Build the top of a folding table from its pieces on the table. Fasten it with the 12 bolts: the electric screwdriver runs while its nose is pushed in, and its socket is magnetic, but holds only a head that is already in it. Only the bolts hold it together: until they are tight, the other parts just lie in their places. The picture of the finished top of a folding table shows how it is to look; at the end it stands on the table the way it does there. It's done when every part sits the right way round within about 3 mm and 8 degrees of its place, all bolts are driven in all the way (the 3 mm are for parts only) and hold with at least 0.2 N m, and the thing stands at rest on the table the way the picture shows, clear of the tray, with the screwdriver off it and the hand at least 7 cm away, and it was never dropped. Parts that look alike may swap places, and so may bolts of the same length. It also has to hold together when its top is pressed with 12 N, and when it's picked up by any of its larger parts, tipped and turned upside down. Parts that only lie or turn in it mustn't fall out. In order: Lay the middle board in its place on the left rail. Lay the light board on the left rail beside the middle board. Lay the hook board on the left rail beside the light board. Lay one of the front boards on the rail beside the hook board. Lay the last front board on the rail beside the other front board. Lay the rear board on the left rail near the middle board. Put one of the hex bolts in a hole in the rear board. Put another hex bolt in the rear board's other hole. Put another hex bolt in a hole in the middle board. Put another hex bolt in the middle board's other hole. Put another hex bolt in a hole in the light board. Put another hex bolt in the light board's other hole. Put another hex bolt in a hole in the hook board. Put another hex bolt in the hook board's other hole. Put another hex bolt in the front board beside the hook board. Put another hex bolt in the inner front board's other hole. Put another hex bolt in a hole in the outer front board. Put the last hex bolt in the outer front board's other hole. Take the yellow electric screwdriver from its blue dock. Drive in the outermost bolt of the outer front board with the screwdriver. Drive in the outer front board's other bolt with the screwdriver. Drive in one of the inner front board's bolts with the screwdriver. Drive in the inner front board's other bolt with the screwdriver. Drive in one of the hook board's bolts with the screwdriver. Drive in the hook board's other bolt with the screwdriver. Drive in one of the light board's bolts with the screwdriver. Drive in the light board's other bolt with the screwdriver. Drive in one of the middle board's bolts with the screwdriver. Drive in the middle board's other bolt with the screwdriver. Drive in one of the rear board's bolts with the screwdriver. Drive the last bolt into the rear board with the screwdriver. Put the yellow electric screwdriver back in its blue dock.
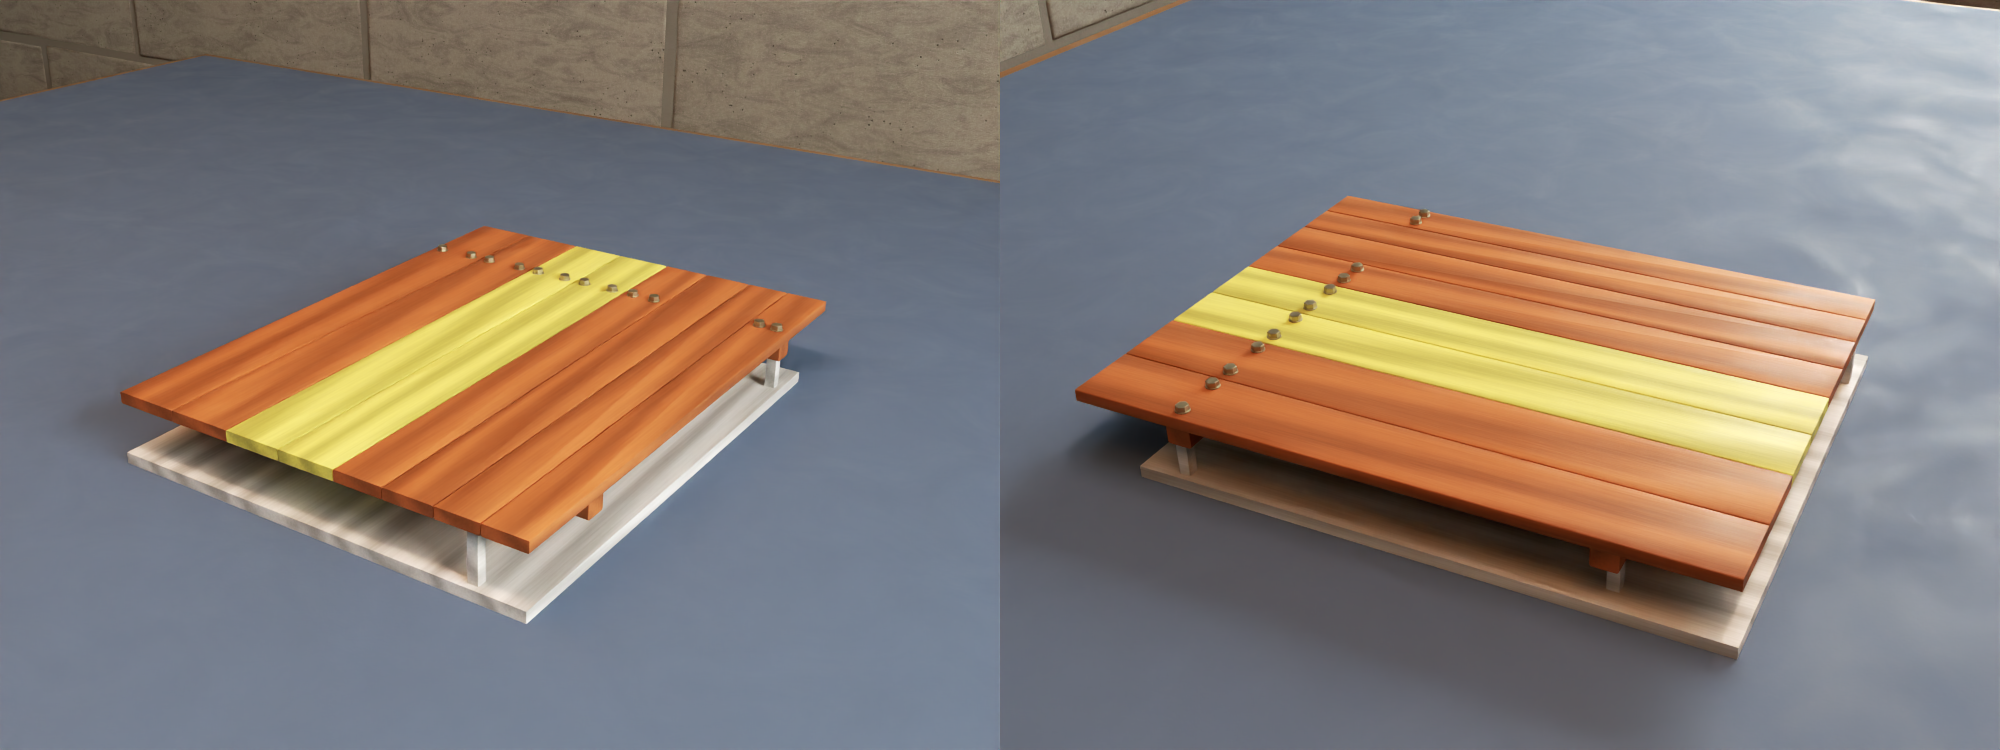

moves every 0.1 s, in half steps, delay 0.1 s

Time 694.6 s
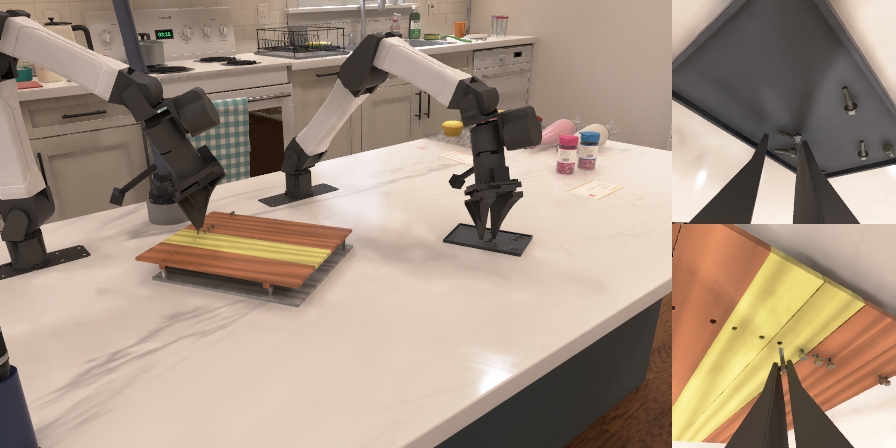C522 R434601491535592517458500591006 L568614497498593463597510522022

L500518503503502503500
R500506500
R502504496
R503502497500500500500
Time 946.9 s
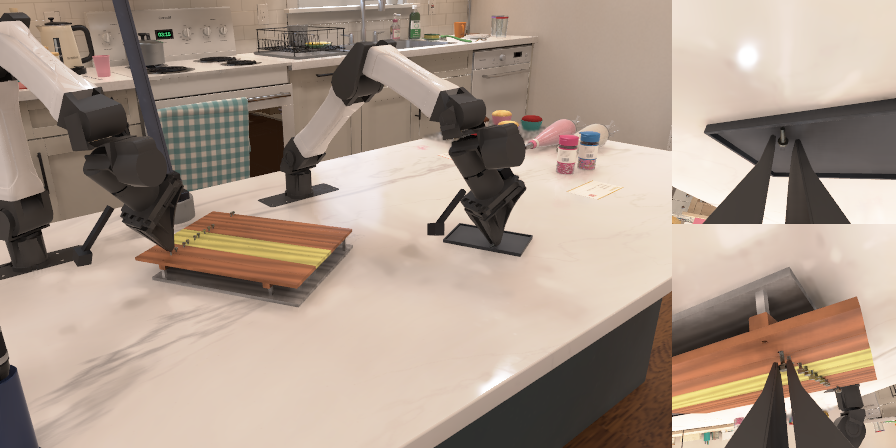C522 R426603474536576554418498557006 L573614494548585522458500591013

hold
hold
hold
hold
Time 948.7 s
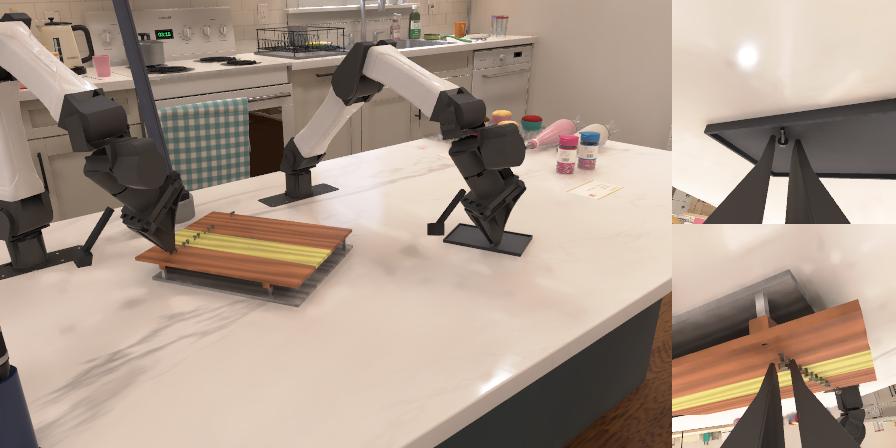C522 R426603474536576554418498557020 L573614494548585522458500591013

L501512504
L501514504
R501496502500500500500 L500518506501500504500
L500520506
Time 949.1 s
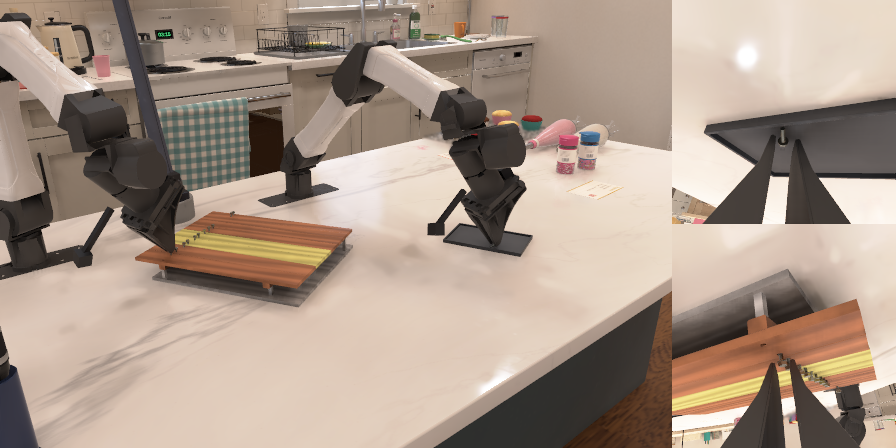C522 R426603474536575555418498557010 L573614494548585522458500591013

hold
hold
hold
hold
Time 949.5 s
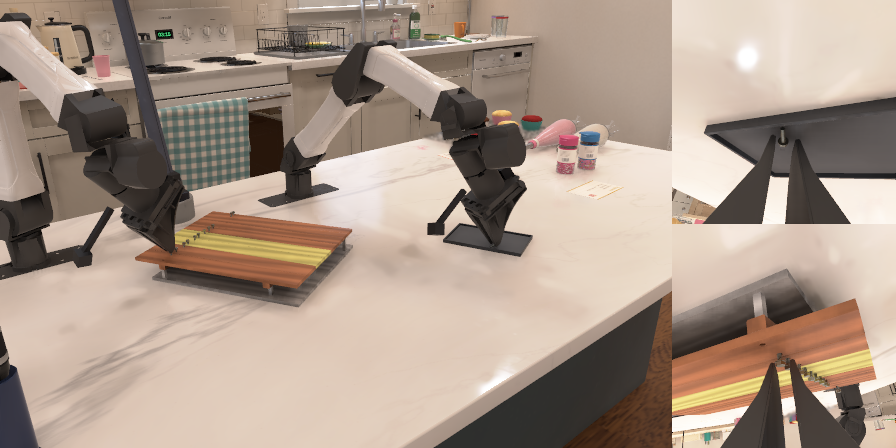C522 R426603474536575555418498557010 L573614494547585522458500591013

hold
hold
hold
hold
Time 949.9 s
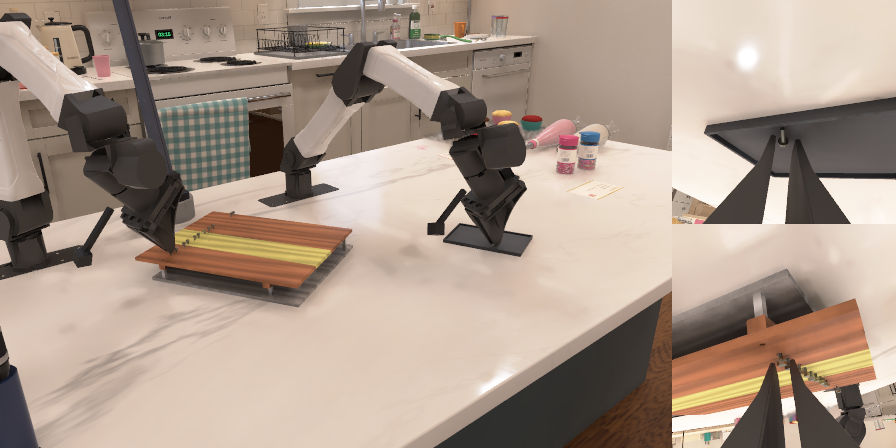C522 R426603474536575555418498557010 L573614494547585522458500591013

hold
hold
hold
hold
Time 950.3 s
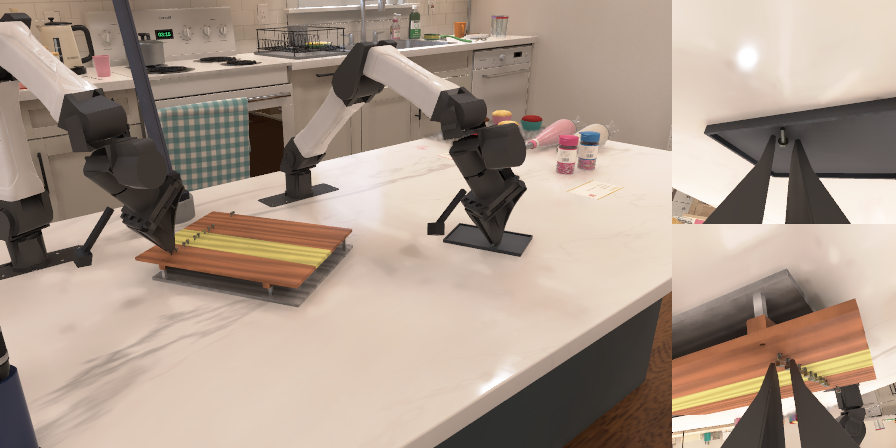C522 R426603474536575555418498557010 L573614494547585522458500591013

L501518504
L502514506
L504512505
L503512503
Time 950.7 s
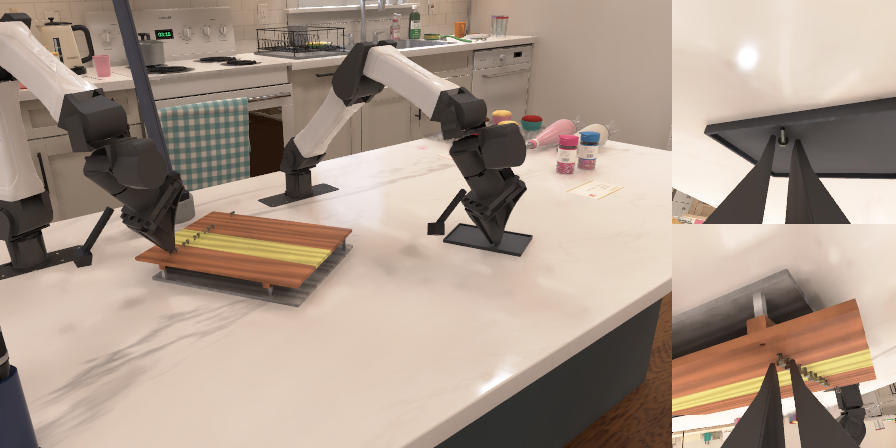C522 R426603474536575555418498557010 L573614494547585522458500591013

hold
L503514503
L501516504
L501520504
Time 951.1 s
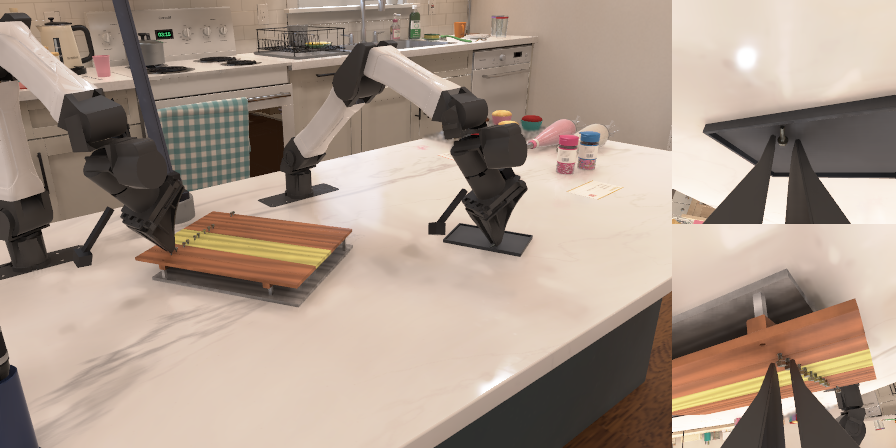C522 R426603474536575555418498557010 L574614494547585522458499591013

hold
L501522504
hold
hold
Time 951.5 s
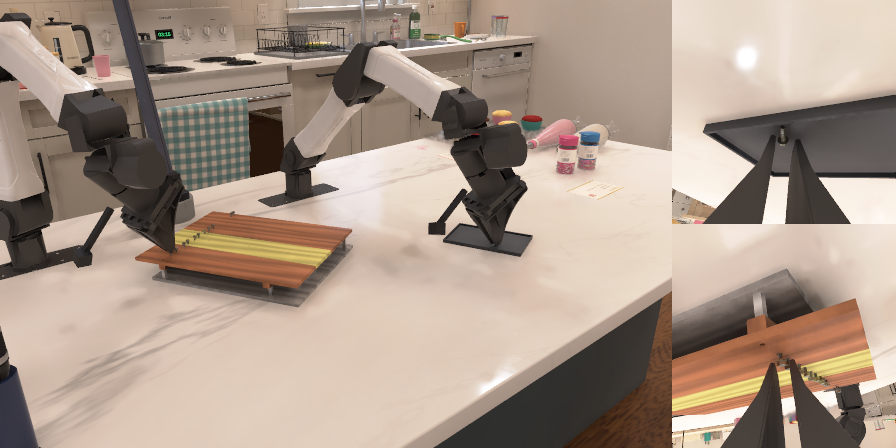C522 R426603474536575555418498557010 L574614494547585522458500591013

hold
hold
hold
hold
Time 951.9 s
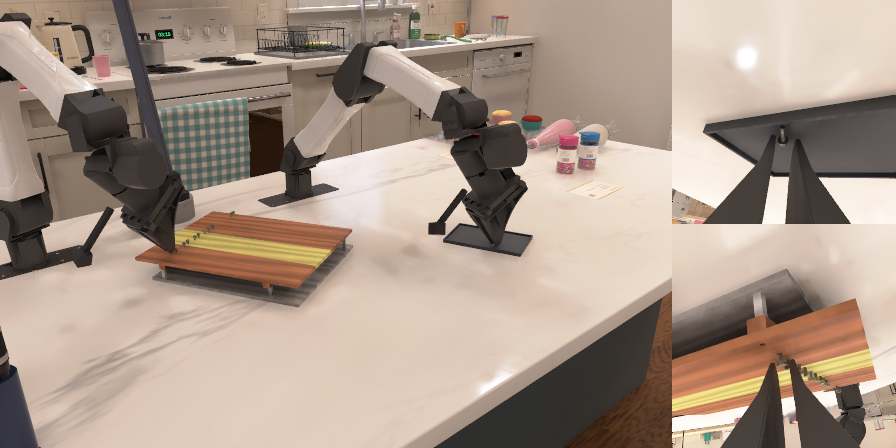C522 R426603474536575555418498557010 L574614494547585522458499591013

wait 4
L500518503
L495512504503500503497
L497510505
L498512507
L497510503501500502497
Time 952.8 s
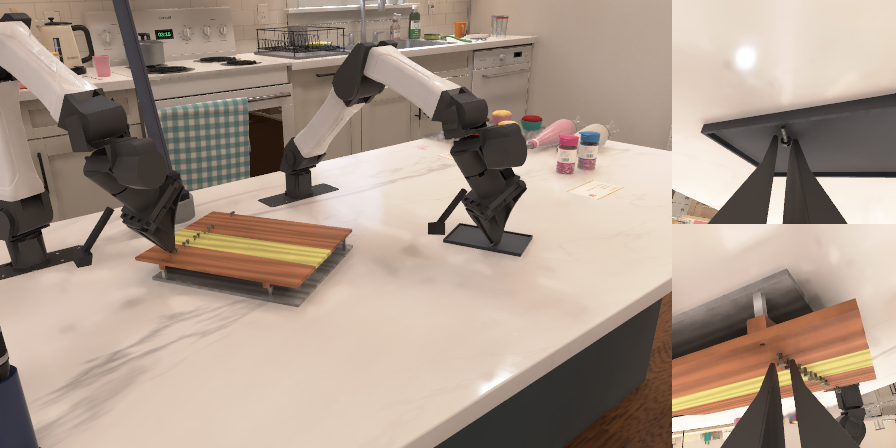C522 R426603474536575555418498557010 L573614494547585523458499591010

hold
hold
hold
L497510503501500504497
hold
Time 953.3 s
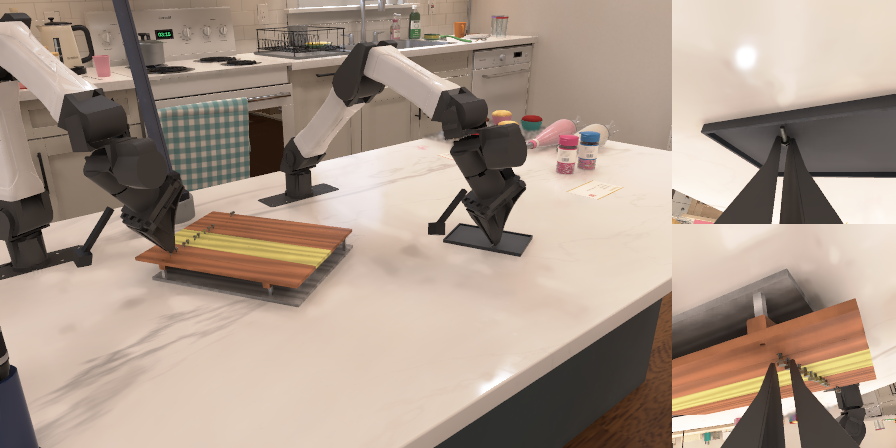C522 R426603474536575555418498557010 L574614494547585523458499591006

hold
L496508501501500502507
hold
hold
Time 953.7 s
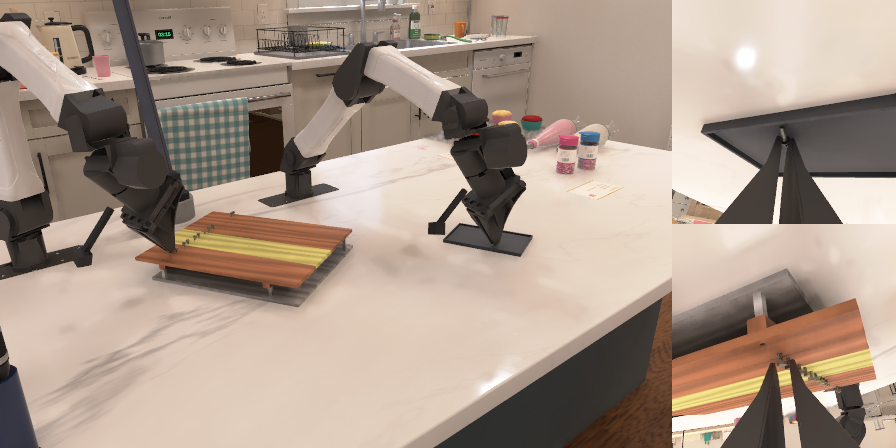C522 R426603474536575555418498557010 L573614494547585522458499591006

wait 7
L497504500
L497498497501502502500
L500488503500504503500
L499482508498506504500
L495476504497514505500
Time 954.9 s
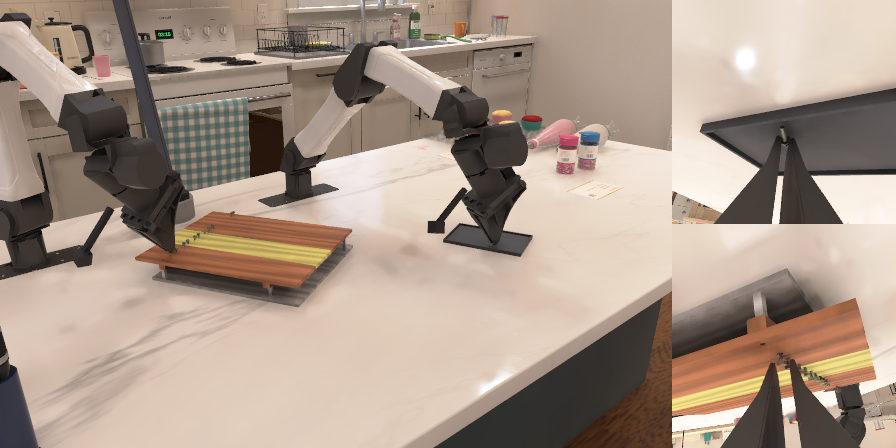C522 R426603474536575555418498557010 L573613494546586522460498591006

L494476505495524507500
L495482510492532509500
R502498499 L493492516492540512500
L487502525493550514500
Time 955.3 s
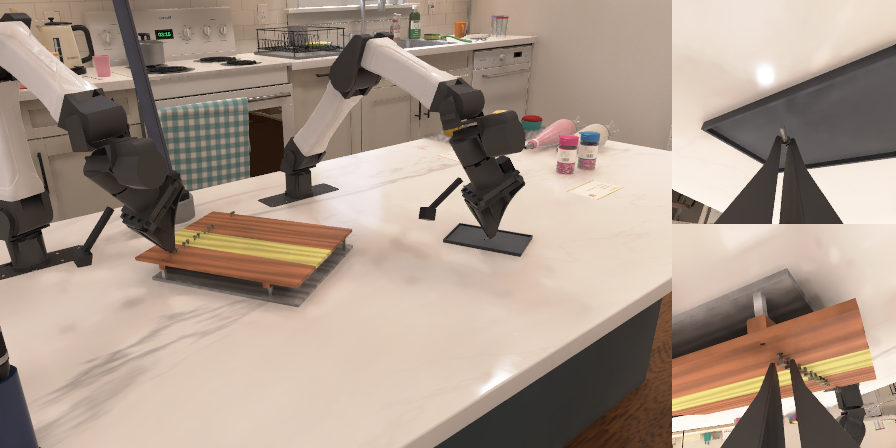C522 R426603474536575555418498557010 L572610495545589511476500597006

L479502531492562512500
L475500535492566507500
L478498535490566501500
L475500535489566496500
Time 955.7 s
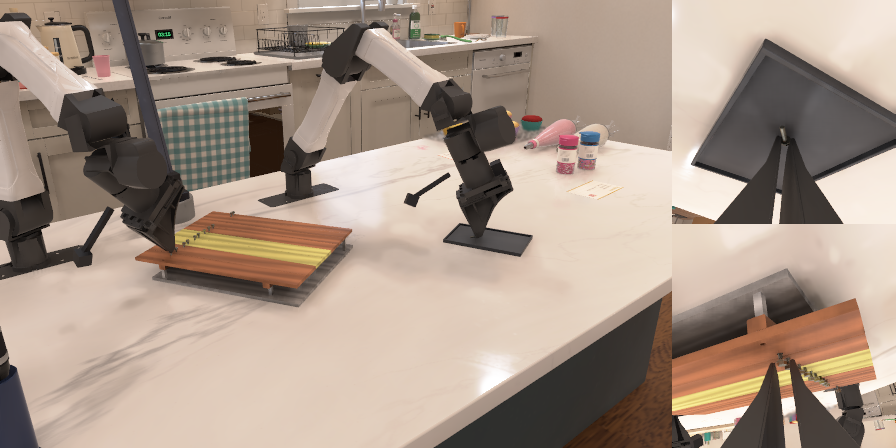C522 R426603474536575555418498557010 L569611501540591488517505598006

L475504535489562494500
L476510531493548492500
L481516524496534495500
L484524519500520500500
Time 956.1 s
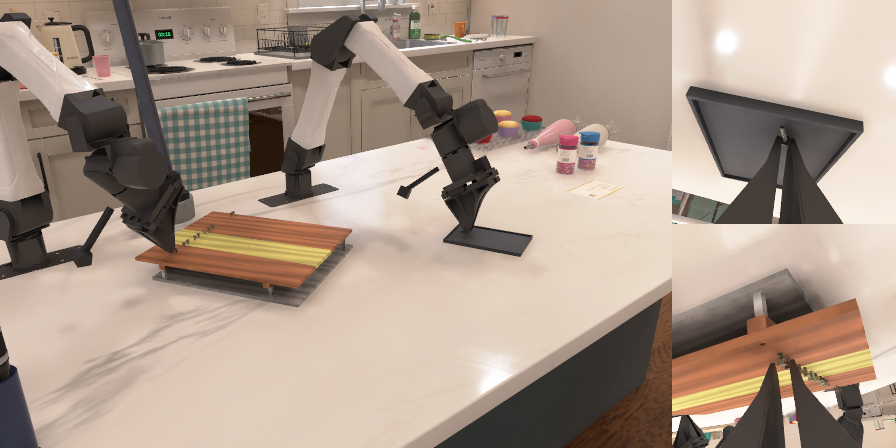C522 R426603474536575555418498557010 L565612506536587468553510585006

L489532515503510503500
L492530512
L492524509504502505500
hold
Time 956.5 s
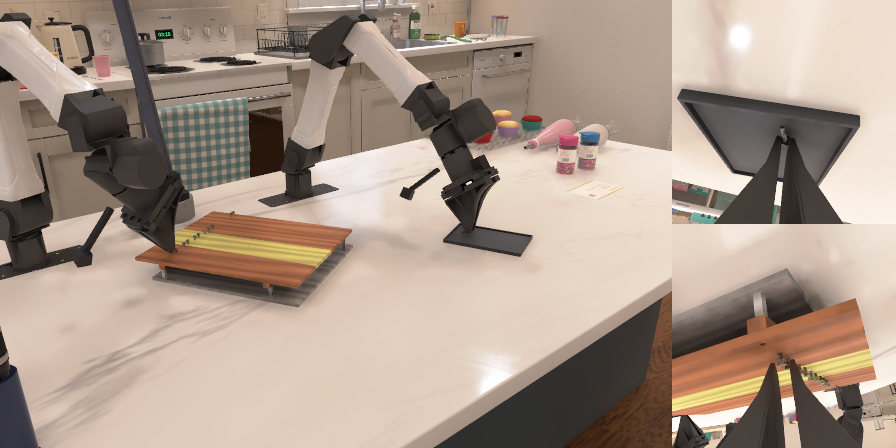C522 R426603474536575555418498557010 L564615508534587465558510581006

L501512504503500503500
hold
L500510503
hold
L498510504
L500508503501500502500
L501502502500500500500
L501500502500500500515
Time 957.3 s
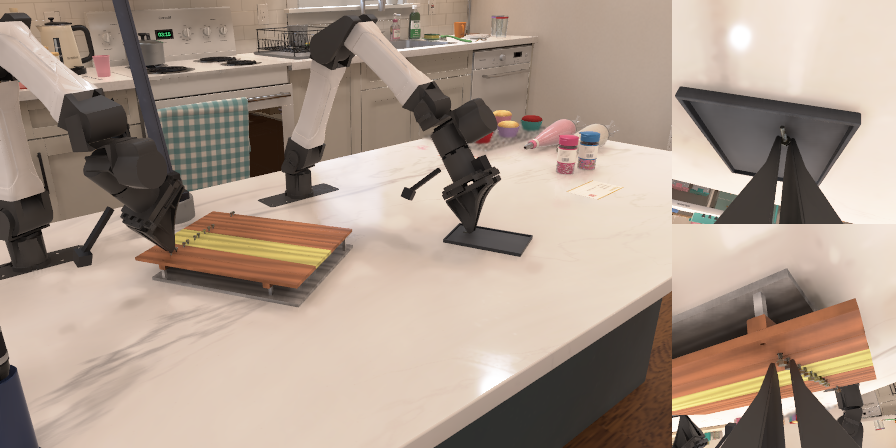C522 R426603474536575555418498557010 L563616508534587465558509581006

L501500502500500500507
L503500503
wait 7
L501494502
L503486500503498500500
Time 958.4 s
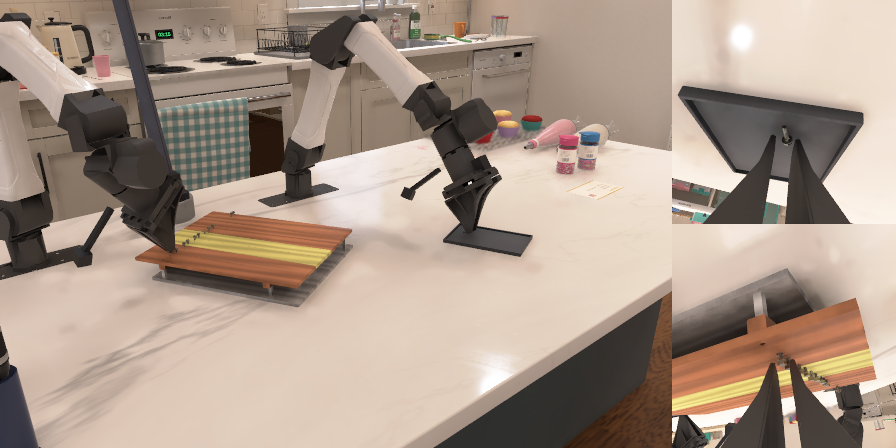C522 R426603474536575555418498557010 L563615508534587465559510580013

L504486499509494508500
L505488496514490517500
L499492496525484529500
L489492499534480539500
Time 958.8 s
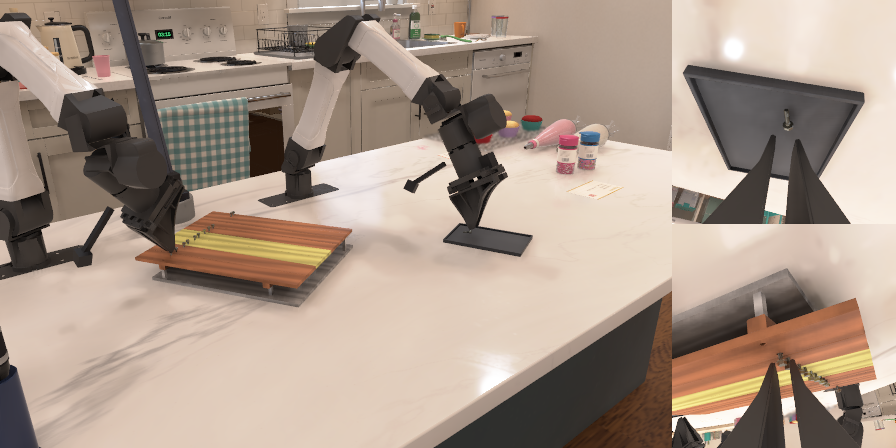C522 R426603474536575555418498557010 L564613507528592473554509584013

L483492504533482535500
L482490510528486526500
L484490512520490517500
L492492507515492511500
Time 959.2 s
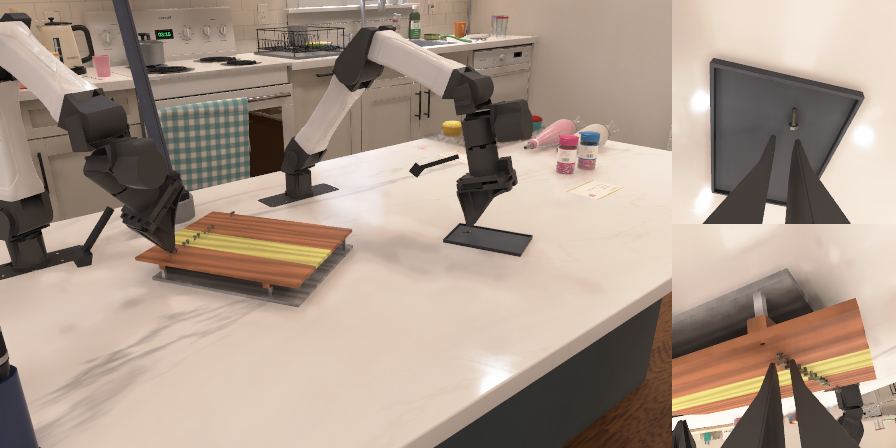C522 R426603474536575555418498557010 L561611509508600495543501590013

L495496504511494506500
L498502501505496503500
hold
hold
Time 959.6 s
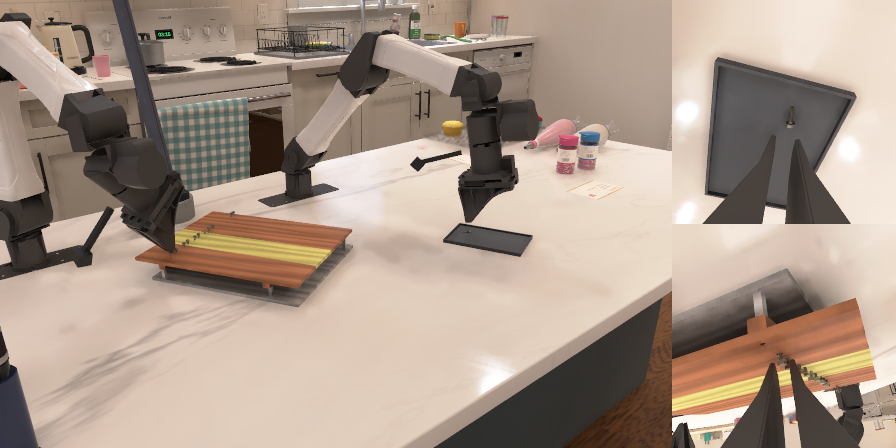C522 R426603474536575555418498557010 L560609509504600500540498592013

L497508500
hold
hold
hold
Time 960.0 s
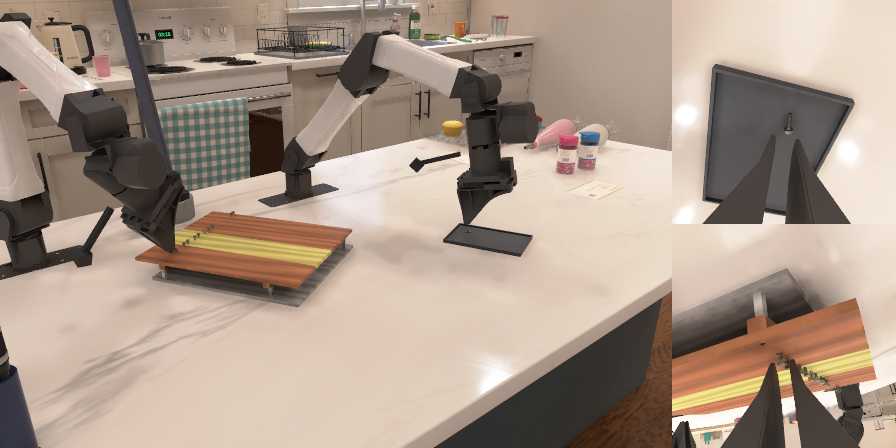C522 R426603474536575555418498557010 L561608508505600499540499592013

hold
hold
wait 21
L498508504503496500500
L502504506502490499500
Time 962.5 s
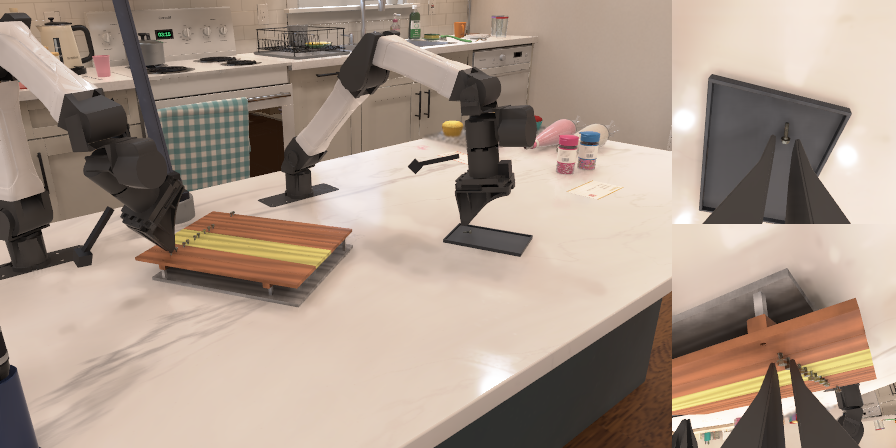C522 R426603474536575555418498557010 L560609509504600500539498592013

L500506503502486499500
L500512503502482499500
L500516503502484499500
L501516504502488499500
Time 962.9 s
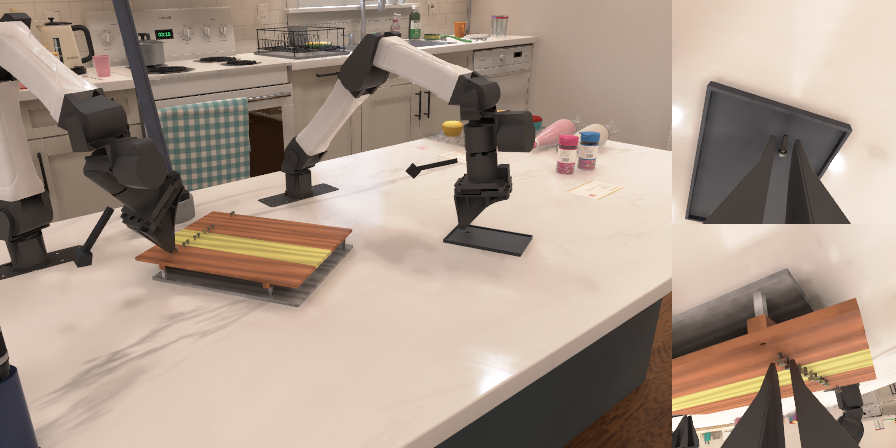C522 R426603474536575555418498557010 L560611510504600502530497595013

L503516503
L503514503
L503510503
hold
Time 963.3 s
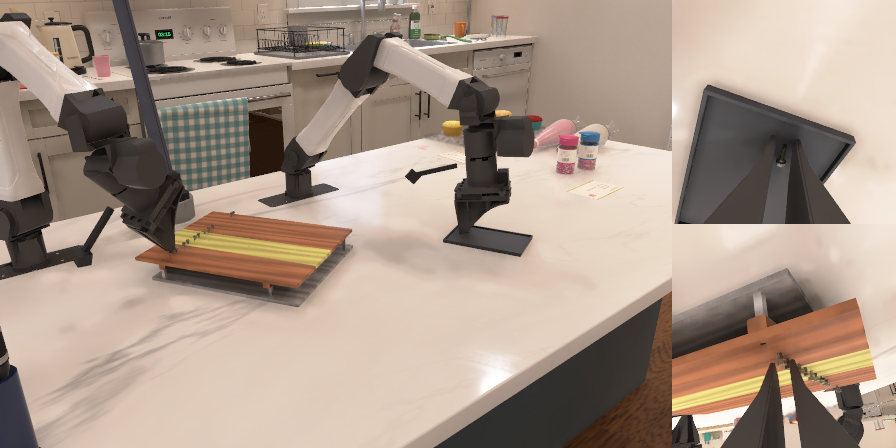C522 R426603474536575555418498557010 L560613510504600502528497596013

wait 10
L500508503
L498508501501500502497
hold
L501508504501500502497
hold
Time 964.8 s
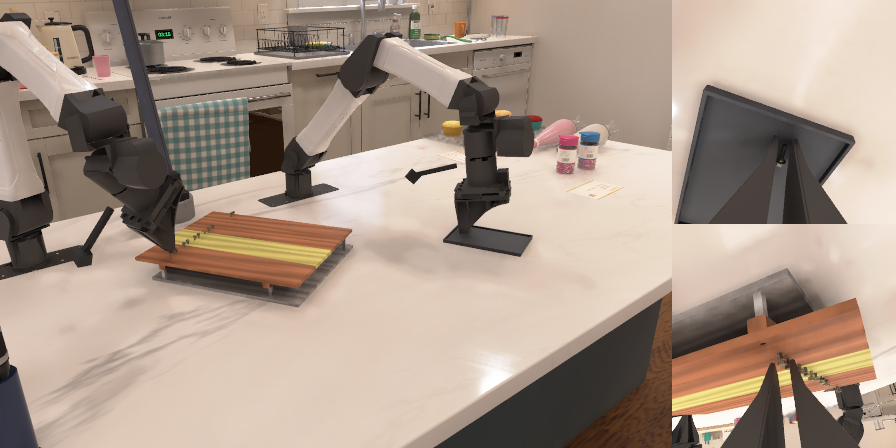C522 R426603474536575555418498557010 L560613510504600502528497596004

L498508501501500502497
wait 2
L500508503
hold
L498508501501500502507
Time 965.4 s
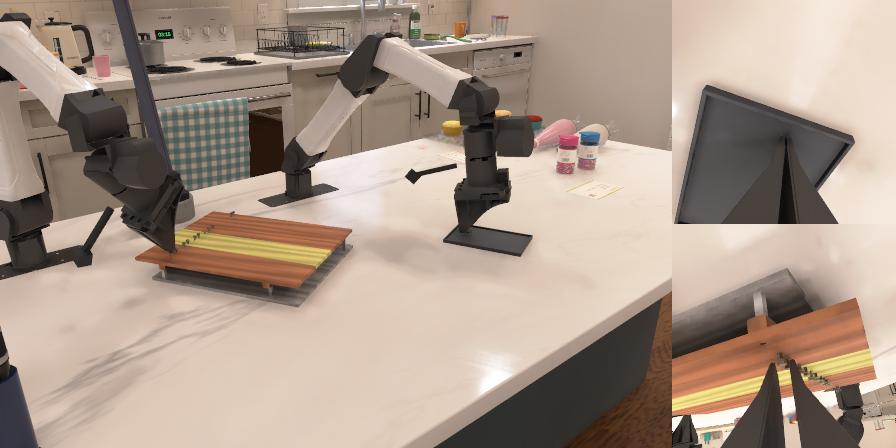C522 R426603474536575555418498557010 L560613510504600502528497596002

hold
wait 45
R502500499 L500508503501498502500
R500502497499500498500 L502508506
L503506503
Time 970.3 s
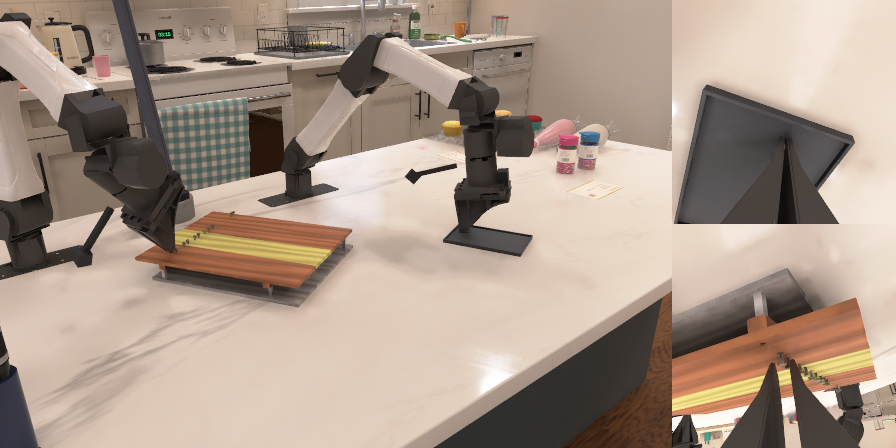C522 R426603474536575555418498558010 L560614510504600502527497596002

R500502500 L501504502
L497494500500500500500
L496484498499502498500
L489474494497506500500
R500500497 L480464489493510501500
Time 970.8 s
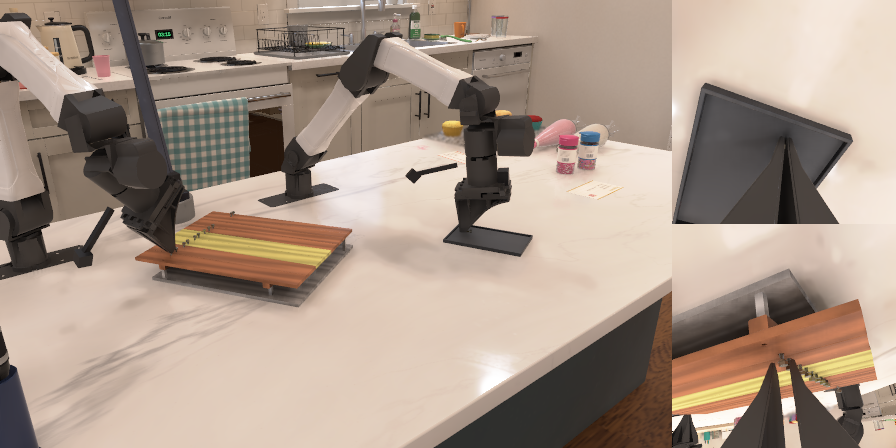C522 R426603474537575555418498557010 L559613510504600502528497596002

R501490502 L470456478483516502500
R505480506500498497500 L458452470476522502500
R518472506504500499500 L438452461467532502500
R535468510507498499500 L415452460459542501500
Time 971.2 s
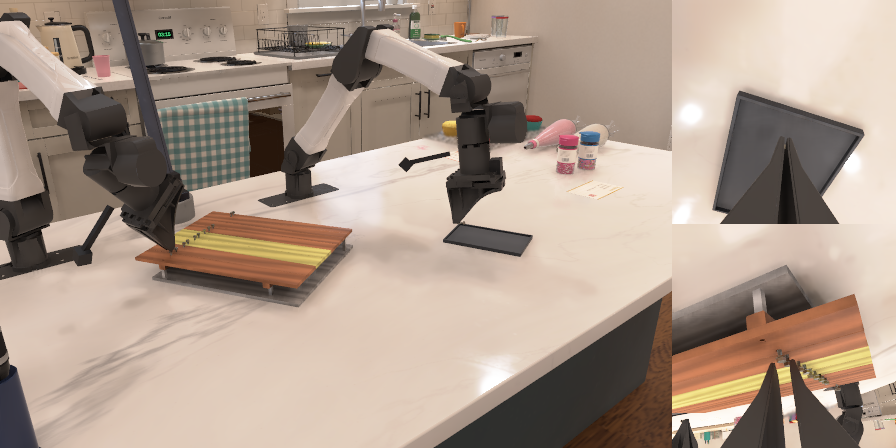C522 R426602474536575555418498557010 L554606506503600492537507593002

R557464517514498498500 L398452467454550502500
R576462524519496497540 L391456475456552501500
R591466532521496497540 L388462486456552498500
R599468541521494497540 L381468494456550498500
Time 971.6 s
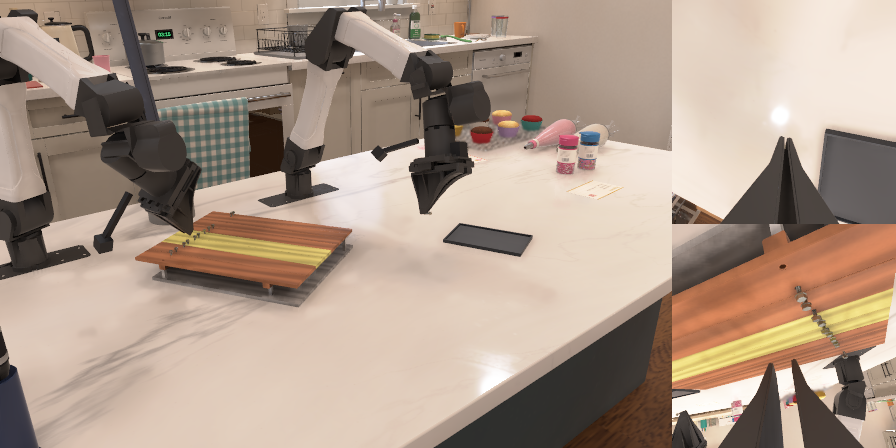C522 R436595477537570561417495556023 L537597499496593463564531571002

R598472550521494497525 L381474502455550497500
R597474554523492499500 L383478508455550497500
R595478558524492500500 L384484518456550495500
R594482564524490500500 L383488524455550494500
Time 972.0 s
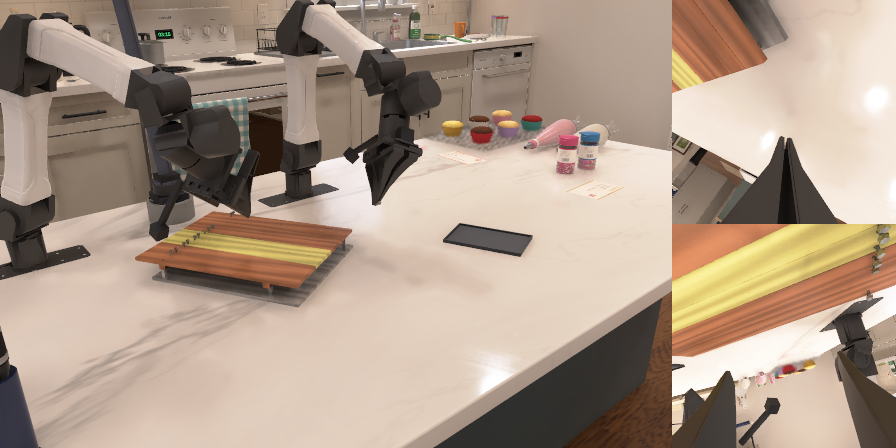C522 R455588486535560572415489551070 L514592498481577440583546532002

R583488571524490500500 L384496534454548492500
R571494573521490500500 L388500541455546494500
R555502567517492501500 L400504544459542493500
R541506554511494501500 L416506540464536494500
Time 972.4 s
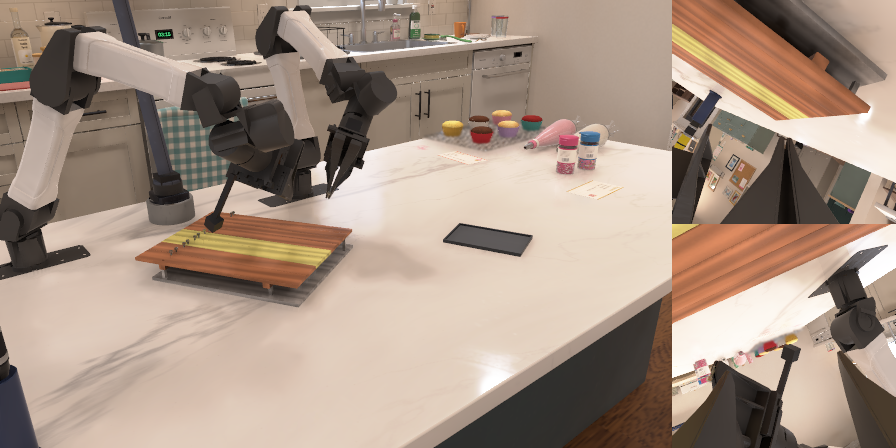C522 R472585499530548583412481543070 L492592504462558428589545489002

R526506536 L440506531472526495500
R514502519500500497500 L459506520483516496500
L476504512493508498500
R501500504 L488502508
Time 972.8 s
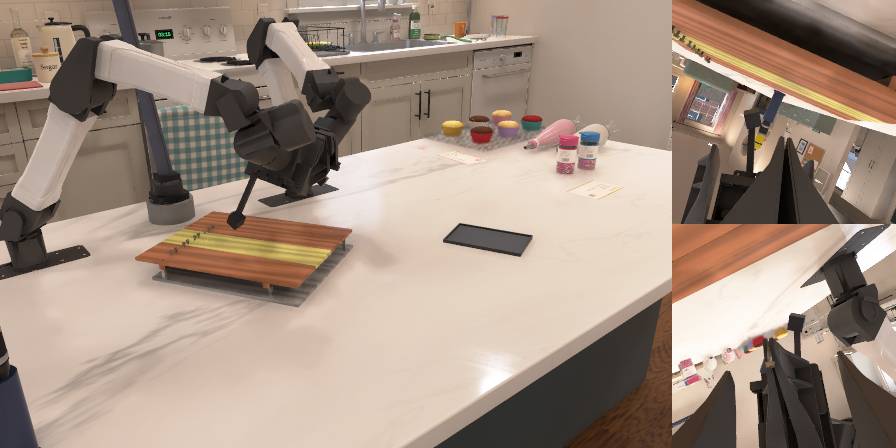C522 R478586506529544585411480540070 L478593510449545426586536463002

hold
R500500503
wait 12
R500498506
R501498507
